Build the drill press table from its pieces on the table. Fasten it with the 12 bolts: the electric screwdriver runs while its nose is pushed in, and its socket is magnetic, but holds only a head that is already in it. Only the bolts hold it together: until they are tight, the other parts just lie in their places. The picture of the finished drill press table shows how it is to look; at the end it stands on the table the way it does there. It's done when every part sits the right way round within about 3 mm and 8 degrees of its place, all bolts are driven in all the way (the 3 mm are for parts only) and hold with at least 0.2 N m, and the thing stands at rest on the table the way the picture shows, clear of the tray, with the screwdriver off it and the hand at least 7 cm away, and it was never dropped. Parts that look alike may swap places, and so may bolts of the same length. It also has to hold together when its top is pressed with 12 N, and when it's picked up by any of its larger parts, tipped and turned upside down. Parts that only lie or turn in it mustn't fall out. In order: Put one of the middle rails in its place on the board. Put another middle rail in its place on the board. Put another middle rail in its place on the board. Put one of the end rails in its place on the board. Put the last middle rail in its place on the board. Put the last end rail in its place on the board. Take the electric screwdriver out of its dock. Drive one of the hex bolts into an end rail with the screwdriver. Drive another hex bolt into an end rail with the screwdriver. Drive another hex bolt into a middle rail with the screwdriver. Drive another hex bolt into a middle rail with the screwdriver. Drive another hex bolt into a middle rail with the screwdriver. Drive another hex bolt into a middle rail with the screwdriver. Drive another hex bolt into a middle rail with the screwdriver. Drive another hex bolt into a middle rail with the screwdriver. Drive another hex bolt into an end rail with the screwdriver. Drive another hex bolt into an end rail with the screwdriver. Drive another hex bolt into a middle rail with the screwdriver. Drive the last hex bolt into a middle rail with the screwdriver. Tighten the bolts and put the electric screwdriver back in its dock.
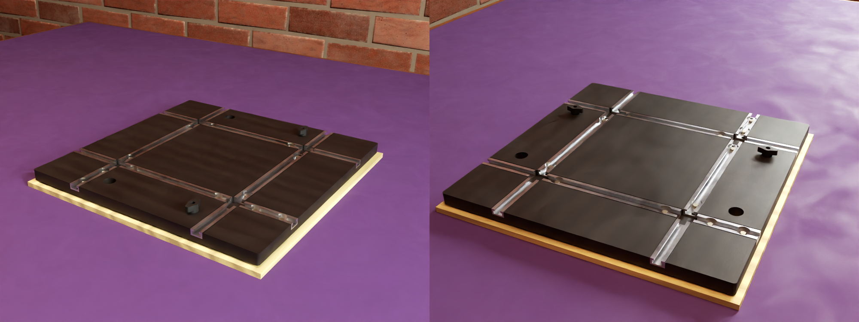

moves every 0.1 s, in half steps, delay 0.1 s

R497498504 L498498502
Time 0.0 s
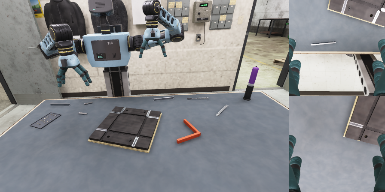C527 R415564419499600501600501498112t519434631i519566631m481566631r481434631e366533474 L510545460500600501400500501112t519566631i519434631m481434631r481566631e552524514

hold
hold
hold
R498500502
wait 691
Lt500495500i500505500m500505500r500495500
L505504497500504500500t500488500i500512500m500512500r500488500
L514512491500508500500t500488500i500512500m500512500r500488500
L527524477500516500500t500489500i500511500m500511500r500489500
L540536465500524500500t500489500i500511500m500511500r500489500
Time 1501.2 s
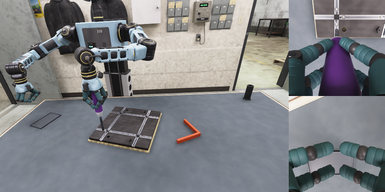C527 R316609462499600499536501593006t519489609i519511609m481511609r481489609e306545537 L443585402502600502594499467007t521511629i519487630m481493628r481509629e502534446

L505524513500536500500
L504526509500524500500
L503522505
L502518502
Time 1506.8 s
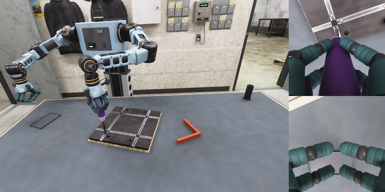C527 R316609462499600499536501593006t519489609i519511609m481511609r481489609e306545537 L444594404502600502582499443007t521511629i519487630m481493628r481509629e504537448

L502506502
L502508502
L502510502
L502512502
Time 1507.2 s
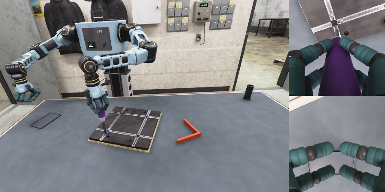C527 R316609462499600499536501593006t519489609i519511609m481511609r481489609e306545537 L443595404502600502582499443007t521511629i519487630m481493628r481509629e504538448

hold
hold
hold
hold
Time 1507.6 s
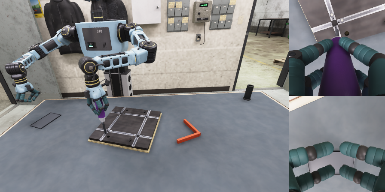C527 R316609462499600499536501593006t519489609i519511609m481511609r481489609e306546537 L443595404502600502583499444007t522510629i519487630m481494628r481509629e503538448

hold
hold
hold
hold
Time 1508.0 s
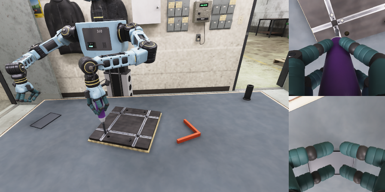C527 R316609462499600499536501593006t519489609i519511609m481511609r481489609e306546537 L443595404502600502582499443007t522510629i519487630m481494628r481509629e503538448

hold
hold
hold
Lt497490495i500520490m500512493r500484492
Lt497493498i500514495m500507497r500490496
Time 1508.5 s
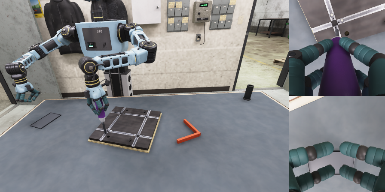C527 R316609462499600499536501593006t519489609i519511609m481511609r481489609e306546537 L443595404502600502582499443007t522510629i519487630m481494628r481509629e503538448

Lt497496499i500510497m500503499r500494498
Lt497498500i500507498m500501500r500497499
Lt497498499i500505498m500499500r500498499
Lt497499500i500504499m500498501r500499500
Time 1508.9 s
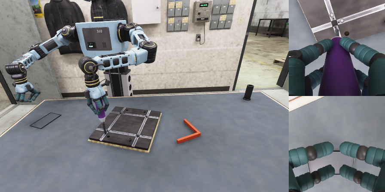C527 R316609462499600499536501593006t519489609i519511609m481511609r481489609e306546537 L443595404502600502582499443008t521511630i519487630m481493629r481510629e503538448

Lt497499500i500503499m500497501r500501501
Lt497500500i500502499
Lm500497501r500502501
Lm500497501
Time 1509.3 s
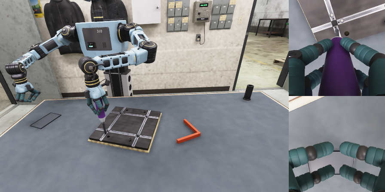C527 R316609462499600499536501593006t519489609i519511609m481511609r481489609e306546537 L443595404502600502582499443010t521512630i519486631m481492629r481510629e503538448

Lt498500500i500501500m500496501
Lr500503501
hold
Lt498497499i500506498m500501500r500498499
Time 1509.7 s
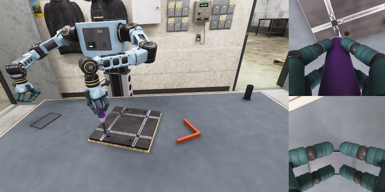C527 R316609462499600499536501593006t519489609i519511609m481511609r481489609e306546537 L443595404502600502582499443010t521512630i519486631m481491629r481510629e503538448

Lt498492497i500514494m500509497r500491496
Lt498487494i500522489m500516492r500483491
Lm500516492r500483491
L504504503
